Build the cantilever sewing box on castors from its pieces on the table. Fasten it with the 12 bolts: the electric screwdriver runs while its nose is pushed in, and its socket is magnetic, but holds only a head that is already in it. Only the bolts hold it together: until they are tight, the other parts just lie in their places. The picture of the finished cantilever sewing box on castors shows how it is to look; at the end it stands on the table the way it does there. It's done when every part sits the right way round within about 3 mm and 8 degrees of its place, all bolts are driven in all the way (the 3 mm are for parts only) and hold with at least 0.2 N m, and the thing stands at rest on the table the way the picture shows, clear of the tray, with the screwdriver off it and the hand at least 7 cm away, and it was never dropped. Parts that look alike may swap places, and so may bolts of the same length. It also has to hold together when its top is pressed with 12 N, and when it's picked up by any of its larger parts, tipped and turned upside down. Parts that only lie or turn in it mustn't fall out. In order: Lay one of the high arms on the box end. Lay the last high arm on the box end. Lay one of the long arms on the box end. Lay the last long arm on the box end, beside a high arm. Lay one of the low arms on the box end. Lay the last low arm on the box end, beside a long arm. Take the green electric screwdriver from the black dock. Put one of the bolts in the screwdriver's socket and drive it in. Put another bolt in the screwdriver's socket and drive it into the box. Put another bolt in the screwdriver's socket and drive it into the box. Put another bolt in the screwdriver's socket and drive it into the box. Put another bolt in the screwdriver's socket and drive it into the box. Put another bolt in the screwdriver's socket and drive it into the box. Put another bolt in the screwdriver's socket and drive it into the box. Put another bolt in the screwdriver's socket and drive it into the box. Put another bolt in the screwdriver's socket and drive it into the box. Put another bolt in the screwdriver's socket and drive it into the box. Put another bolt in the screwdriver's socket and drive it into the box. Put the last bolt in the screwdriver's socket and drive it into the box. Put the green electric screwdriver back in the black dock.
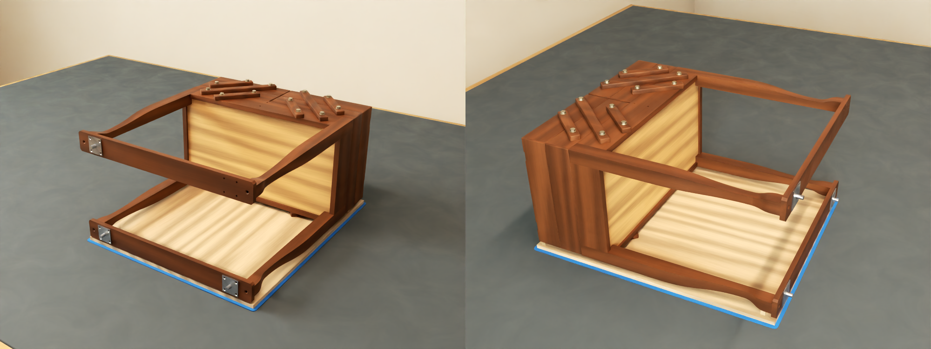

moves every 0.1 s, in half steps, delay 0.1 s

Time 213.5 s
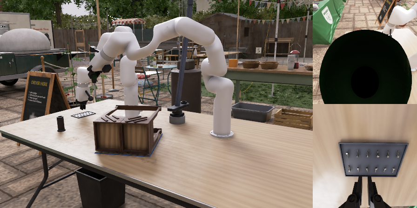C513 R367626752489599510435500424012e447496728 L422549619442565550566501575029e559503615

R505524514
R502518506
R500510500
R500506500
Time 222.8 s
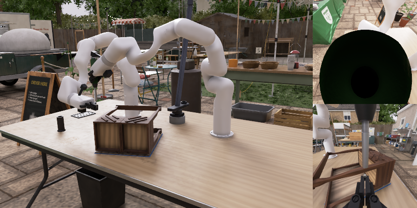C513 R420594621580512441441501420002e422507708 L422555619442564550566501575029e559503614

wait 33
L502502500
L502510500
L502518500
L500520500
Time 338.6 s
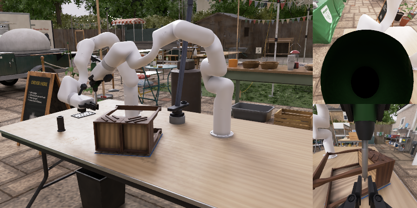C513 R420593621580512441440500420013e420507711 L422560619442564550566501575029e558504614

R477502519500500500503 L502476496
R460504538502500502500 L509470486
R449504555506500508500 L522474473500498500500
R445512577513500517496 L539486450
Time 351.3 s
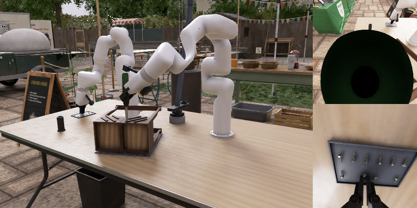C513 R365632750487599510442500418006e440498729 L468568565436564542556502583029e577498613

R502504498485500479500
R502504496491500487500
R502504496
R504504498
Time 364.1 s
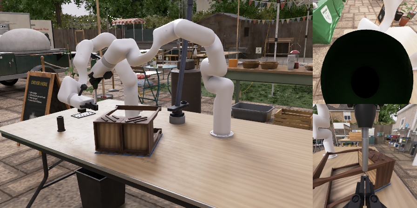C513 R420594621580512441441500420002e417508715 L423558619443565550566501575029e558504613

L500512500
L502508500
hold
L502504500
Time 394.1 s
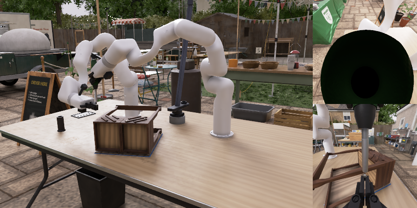C513 R420593621580511441440501420002e415509719 L423557619442564550566501575029e559503613

L500510500
L500510500
hold
R500498500
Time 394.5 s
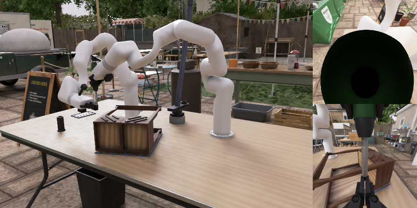C513 R420593621580512441440501420002e415509719 L423560619442564550566501575029e559504613

hold
hold
R500498500
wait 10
L500506500
L500510500
L500512500
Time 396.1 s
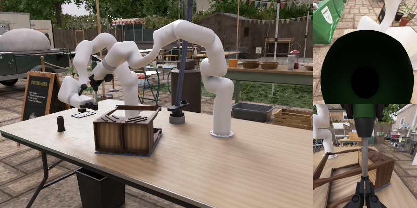C513 R420594621580512441440501420002e415509719 L423560619441564550566501575029e559504613

L502514500
L500514502
hold
L498504500
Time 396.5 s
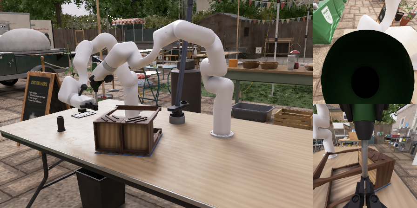C513 R420594621580512441440501420002e415509718 L423561619441564550566502575029e559504613

L498494500
L498494500
L498498502
hold
hold
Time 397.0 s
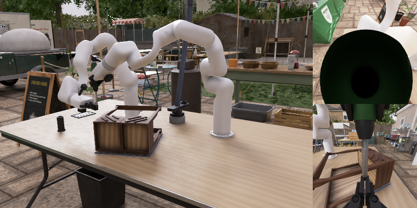C513 R420593621580512441440501420002e415509719 L423560619442564550566501575029e558504613

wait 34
R502500500500500500514
R502500500500500500507
hold
L500498500
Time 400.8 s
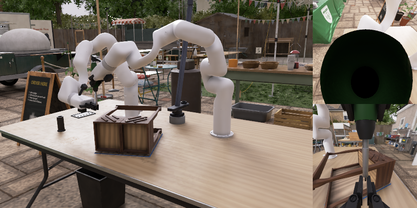C513 R420593621580512441440501420013e415509719 L423560619442564550566501575029e558504613

R494500502 L500492498
R483500509 L500480496
R469502524502500502500 L506472494
R451504543504500504500 L517470483
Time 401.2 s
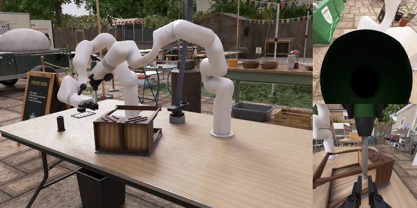C513 R418593622580512441440501420013e415509719 L423558619442564550566501575029e559504613

R440508563507500510500 L534476466500498500500
R441516581517500519503 L553490443500496500500
R444520595524498527500 L568498430500496500500
R446524603528498532500 L577502422500496498500
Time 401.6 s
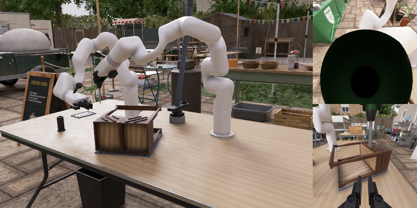C513 R407596637578525442440501420016e418507722 L431555611440564549564502577029e564501614

R446524605528500534495 L581500421500496498500
R448526603530500536500 L581498419500494500500
R446524603530500536500 L581500419
R448524603530500534500 L581500419500496498500
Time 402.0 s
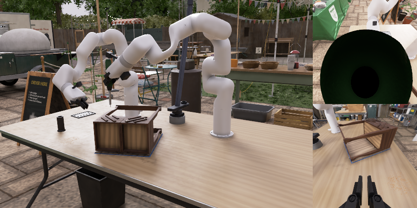C513 R396600658568553450439503421011e429501723 L447555594439564546561502579029e574498617

R446522601528500534500 L579500422500496498500
R446522603530500536500 L583500419500494500500
R444522605530500536500 L583502417502494500500
R446522601530500536500 L577502422502496500500
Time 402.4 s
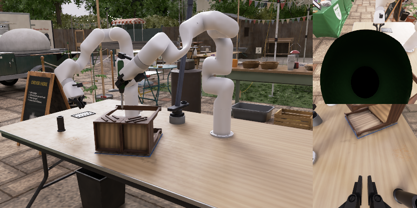C513 R386604677554574460438504422011e439498722 L462555580437564544558502581029e581496619

R446522603530502536500 L570504430500496498500
R444522603530502536500 L557514443
R444522605530502536500 L538524464
R444520603530502536500 L519530481500500500500
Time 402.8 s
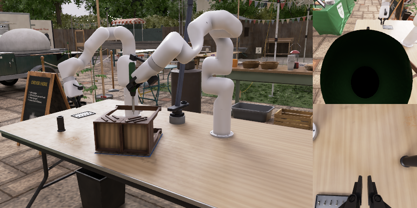C513 R373609701530593479436504424011e446497722 L477557564436564542556501583029e584496618

R446520603528502536500 L506524494
R446518603528502538500 L500512500
R446520603528502538500
R448522597526502536500
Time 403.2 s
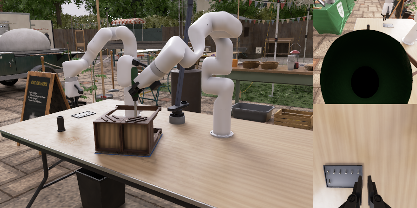C513 R361612723506600498433502425011e449496722 L479562563436564542556501583029e583496617

R457532584522500529500
R470548560517500521500
R482558531511500513500
R493552510
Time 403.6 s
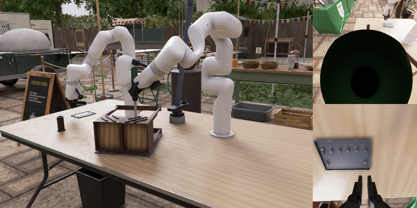C513 R353620738489599511433501426011e444497725 L479561563436564542556501583029e583496617

R498534502502500504500e473508520
R500516498
hold
hold
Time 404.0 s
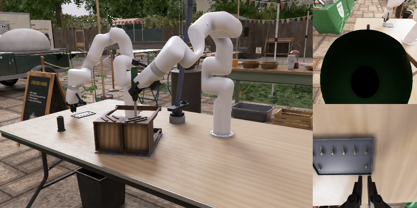C513 R353626739487598513432501426011e438498729 L479561563436564542556501583029e583496617

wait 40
L500500500
L498504500
L498508502
L498510502
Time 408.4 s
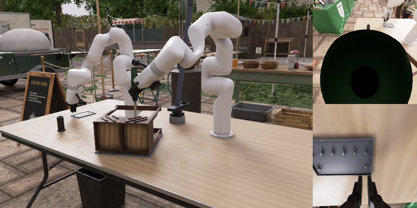C513 R353626739487598513433500426011e438498729 L479562563436564542556501583029e583496617

L500508500
L500508500
L502510500
L500510500
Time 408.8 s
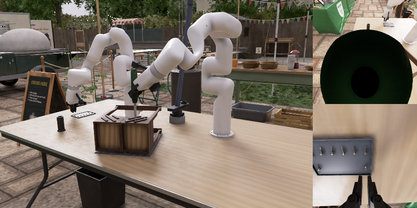C513 R353626739487598513433500426011e438498729 L479564563436564542556501583029e582496617

L500510500
L500508500
L500510500
L502512500
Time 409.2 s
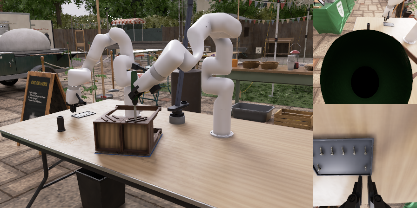C513 R353626739487598513433500426011e438498729 L479566563436564542556501583029e582497616

hold
hold
L500510502
hold
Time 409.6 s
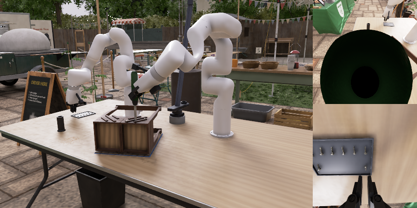C513 R353626739487598513433500426011e438498729 L479566563436564542556501583029e582497616

hold
hold
L502510500
hold
